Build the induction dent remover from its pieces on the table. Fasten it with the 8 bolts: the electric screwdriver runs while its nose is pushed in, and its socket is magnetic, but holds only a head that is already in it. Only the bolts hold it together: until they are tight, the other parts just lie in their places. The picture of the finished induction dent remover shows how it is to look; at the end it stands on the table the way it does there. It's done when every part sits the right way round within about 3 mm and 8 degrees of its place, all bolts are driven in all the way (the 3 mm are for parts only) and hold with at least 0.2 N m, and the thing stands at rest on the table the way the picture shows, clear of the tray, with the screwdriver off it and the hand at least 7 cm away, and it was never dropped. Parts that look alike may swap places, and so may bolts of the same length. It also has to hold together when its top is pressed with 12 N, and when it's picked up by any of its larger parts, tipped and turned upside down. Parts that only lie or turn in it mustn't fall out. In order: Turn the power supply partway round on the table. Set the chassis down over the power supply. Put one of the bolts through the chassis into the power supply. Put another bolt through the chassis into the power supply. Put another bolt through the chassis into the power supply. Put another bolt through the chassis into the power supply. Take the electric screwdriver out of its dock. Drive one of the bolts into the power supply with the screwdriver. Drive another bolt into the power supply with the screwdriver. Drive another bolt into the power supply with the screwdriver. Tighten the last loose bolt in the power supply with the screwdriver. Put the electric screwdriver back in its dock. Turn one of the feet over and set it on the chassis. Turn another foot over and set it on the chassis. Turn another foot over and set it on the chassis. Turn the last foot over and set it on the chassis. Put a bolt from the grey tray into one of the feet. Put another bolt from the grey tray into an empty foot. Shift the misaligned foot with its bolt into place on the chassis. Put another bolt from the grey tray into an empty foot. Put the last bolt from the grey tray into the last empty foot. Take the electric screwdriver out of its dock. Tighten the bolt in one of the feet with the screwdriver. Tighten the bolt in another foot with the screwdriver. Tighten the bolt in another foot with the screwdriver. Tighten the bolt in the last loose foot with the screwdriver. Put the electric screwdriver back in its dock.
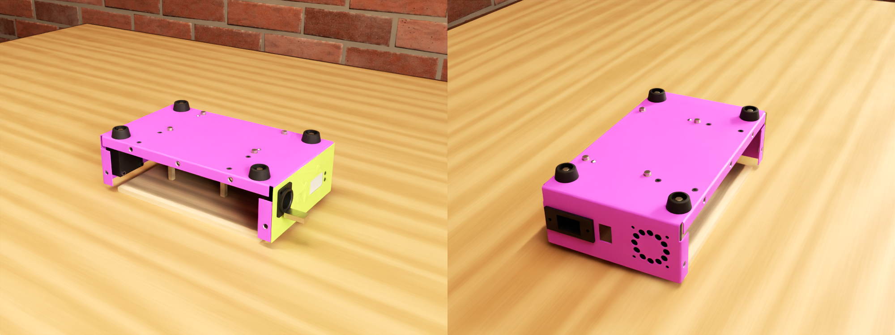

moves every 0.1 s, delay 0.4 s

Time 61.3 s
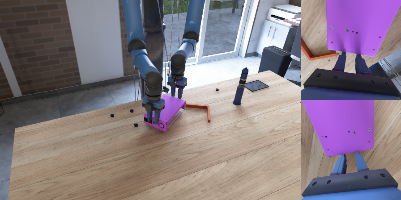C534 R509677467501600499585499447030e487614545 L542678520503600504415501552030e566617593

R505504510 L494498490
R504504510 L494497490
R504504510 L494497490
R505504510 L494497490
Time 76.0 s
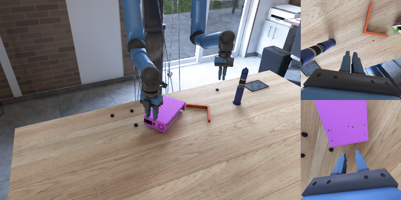C534 R507669464502600503585499447030e487612541 L607653534505599491401506515010e580622611

L541507532505487497500
L539510532505489499500
L538514531505491501500
L536519528504495503500
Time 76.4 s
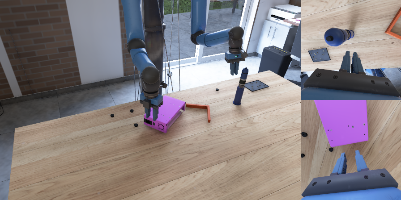C534 R507670464502600503585499447030e487612541 L629652546516599497402515488010e582622613

L533524526503498505500
L532526526500502506500
L532526527497504507500
L531525529496504506500
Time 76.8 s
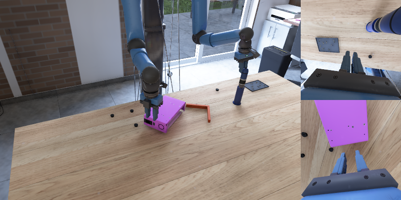C534 R507670464502600503585499447030e487612541 L646658561514599506405516474010e586622613

L529522530496502504500
L525517531497500502500
L521512529498499501500
L514508521
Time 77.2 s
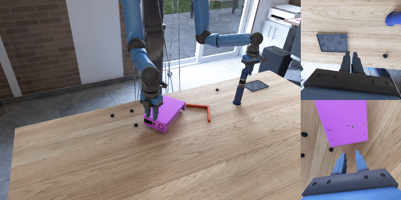C534 R507670464502600503585499447030e487612541 L661669573504600504403505477010e592621614

L507505512
L503502505
L501501501500499500500
L500500500
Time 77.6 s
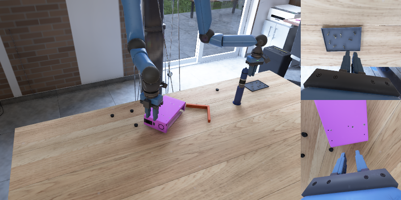C534 R507670464502600503585499447030e487612541 L670676585500600500403500477010e596620615

hold
hold
hold
hold
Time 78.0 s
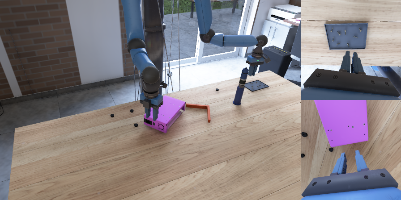C534 R507670464502600503585499447030e487612541 L672678589500600500403500476010e597620616

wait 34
L501500499
L503502497500499500500
L507505493501497500503
L513511487502494500500
L517517482503492501500
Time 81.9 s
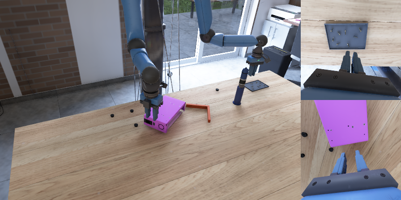C534 R507670464502600503585499447030e487612541 L672678589500600500403500476010e597620616

L517518483503492501500
L513517487502493500496
L507513493
L503507498500499500500
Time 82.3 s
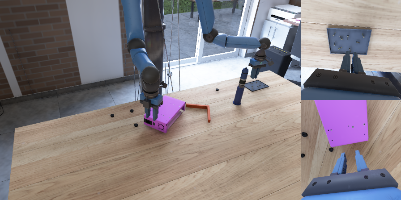C534 R507669464502600503585499447030e487612541 L676681584500600502405500470011e601619613

L501502500500500500505
hold
hold
hold
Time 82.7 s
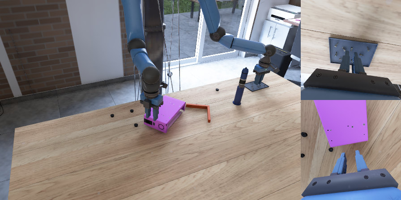C534 R507670464502600503585499447030e487612541 L682689580498600505408500462008e611615608

hold
hold
hold
hold
hold
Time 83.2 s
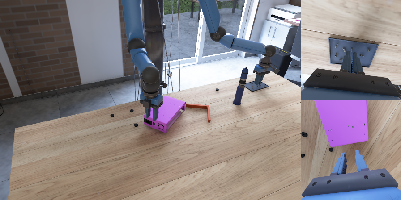C534 R507670464502600503585499447030e487612541 L682689580498600505407500462008e611615608

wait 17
L500501500
L500503500
L500506500
L500507501
L500507501
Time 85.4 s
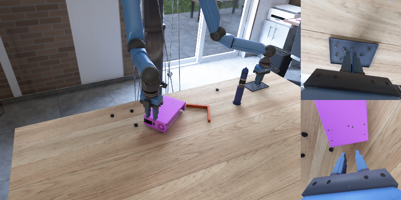C534 R507670464502600503585499447030e487612541 L682689580498600505407500462008e611615608

L500505501
L500503500
hold
hold
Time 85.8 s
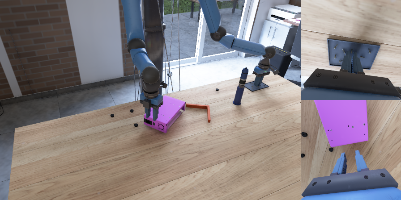C534 R507670464502600503585499447030e487612541 L682692580498600505407500462008e611614608

L500501500500500500497
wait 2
L500501500500500500507
L500501500500500500497
hold
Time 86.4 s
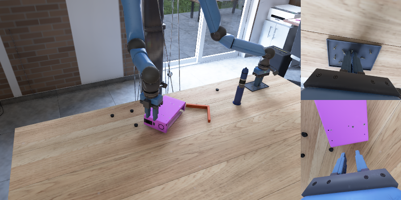C534 R507670464502600503585499447030e487612541 L682692580499600505407500462008e612614608

hold
hold
hold
L500500500
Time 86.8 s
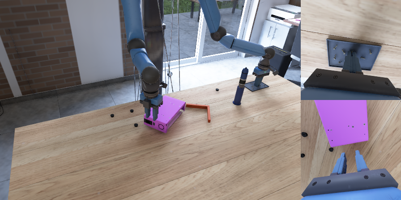C534 R507670464502600503585499447030e487612541 L682692580499600505407501462005e612614608

hold
hold
L500500500500500500507
hold
hold
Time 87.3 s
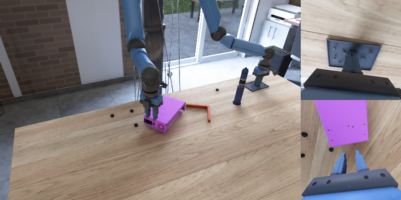C534 R507670464502600503585499447030e487612541 L682692580498600505407500462002e612614608

hold
L499500501
hold
hold
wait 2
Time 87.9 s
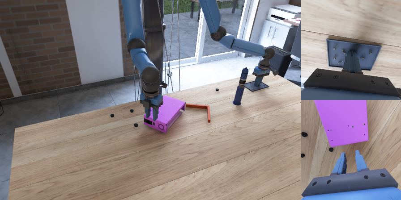C534 R507670464502600503585499447030e487612541 L682692580498600505407500462002e611614608

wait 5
L500500500500500500490
L500499500
L500497500
L499494499
R502499501500498500500 L498491498
R507497503499494498500 L492488492499501501500
R512495506499489497496 L484487485497502502500
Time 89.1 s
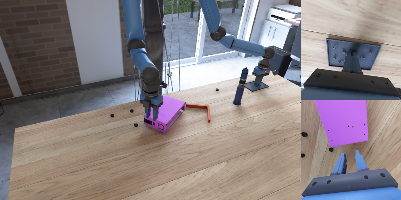C534 R507670464502600503585499447030e487612541 L681692580498600505407500462002e611614608

R519494509499483496500 L475484478496505503500
R525493513498479495487 L468481473495508504500
R527492515498478494500 L464480471496510504500
R526492515498477494485 L462479472496512505500
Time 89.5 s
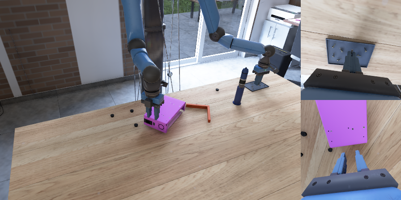C534 R509669465504600502588497453030e487612541 L679688577498600503407499463002e609615608

R525493516498477494500 L462478473496513505500
R525492518498478494500 L463477473496513505500
R526491518497477494500 L464473473494511505500
R527492518497475494500 L464470474493509505500
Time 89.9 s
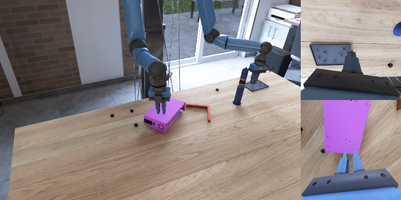C534 R520665471511599502598489483014e488614545 L665679565493600498403493476002e602618608

R529490521496472493500 L465469478491507505500
R530487524495470492500 L465470483489506505500
R530486528494469491500 L462476492487509504500
R530484530494469491500 L458485500487515503500
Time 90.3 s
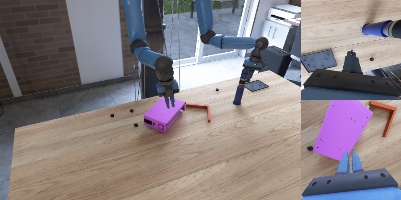C534 R532662479519598503596481520014e490616550 L649668553486599492401485494002e596619608

R528484530494471491500 L454495504487522503500
R527485527494472491500 L451503505488527503500
R524487526494473492500 L451508501488529504500
R522487526494475492500 L451509494487530505500
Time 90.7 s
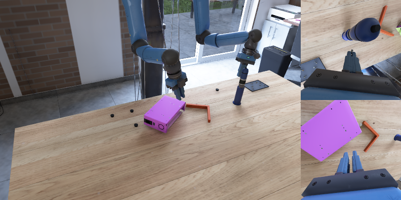C534 R545656491529596506574474563014e491617555 L632656546479595477402481511002e589621611

R521486526494475491500 L452505487486528507500
R521485527493474491500 L452500481485525509500
R521484529492473490500 L454494476484520511500
R521482531491471489500 L457487474484515513500
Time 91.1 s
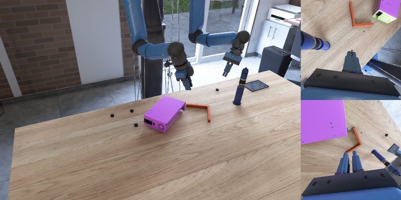C534 R556649504537592511537474589014e491618560 L610658547464589472417483553002e579623620

R521483531491472489500 L460482477485510513500
R520485531492474490500 L464480483485506512500
R515491526494479492500 L472483489488504509500
R509498518496485494500 L481487495492502506500
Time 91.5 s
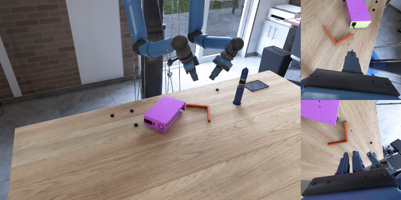C534 R566642516545588517494484598014e492619563 L589657537442576470443489581002e578623621

R504503510498492496500 L490492498495500503500
R501505503 L497497499498500501500
R501504500
R501501500500500500500
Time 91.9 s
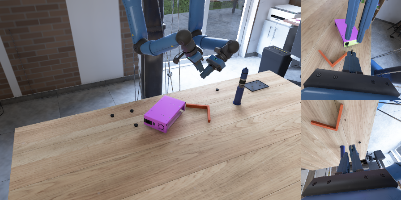C534 R573637530549583525456499590014e492620567 L574649531428559462452499588002e577623622

R500500500
hold
hold
hold
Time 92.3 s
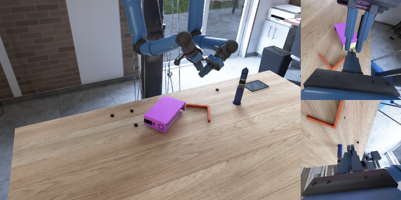C534 R574639531550583526453500589014e492620567 L573648530428557461452500588002e577623623

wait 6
L500499500
R500501500
R501503501
R501505502
R501506502
R500507501
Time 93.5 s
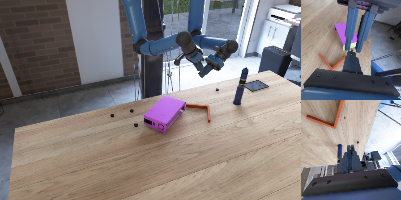C534 R574639531550583526453500588014e492620567 L574648530428557461452500588002e577623622

R500506501
R500504501
hold
hold
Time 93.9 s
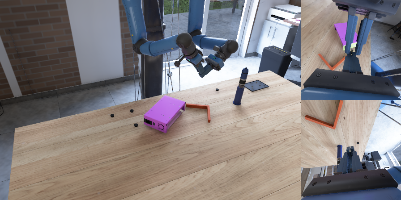C534 R574641531550583526453500588014e491620568 L574648530428557461452500588002e577623622

R500499500500500500486
hold
R500500500
hold
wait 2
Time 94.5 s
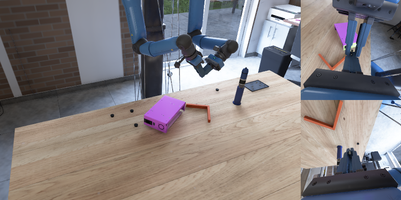C534 R574643531550583526453500588014e491620569 L574648530428557461452500588002e577623622

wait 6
L500500500500500500520
hold
hold
hold
hold
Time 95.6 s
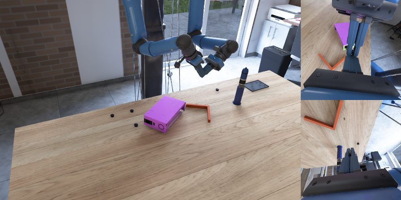C534 R574643531550583526453500588006e491620569 L574648530428557461453500588002e577623622

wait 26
R500498500 L501498501
R500497500 L503496502
R500496500 L506495503
R499495499 L509495504499501499500
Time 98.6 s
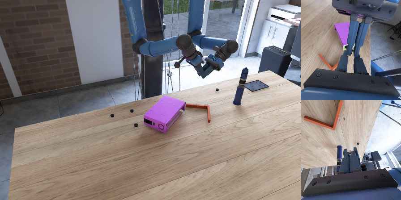C534 R574643531550583526453500588006e491620569 L574648530428557461452500588022e577623622

R495497496500501501500 L513498508495505495500
R490500493499501502500 L517503512491509490495
R484505490499501503500 L523510515488513486500
R479509488499502503500 L529516518485516482489
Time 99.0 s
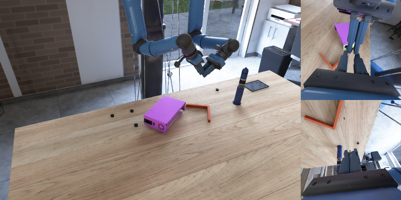C534 R574642531550583526453500588006e491620568 L576646532428557461453500588022e577623622

R477511487499503503500 L535519520483518482500
R476511485498503504500 L539520521484519483500
R475511483498503505500 L542520520485518483500
R474511483498503505500 L544520518485517484500
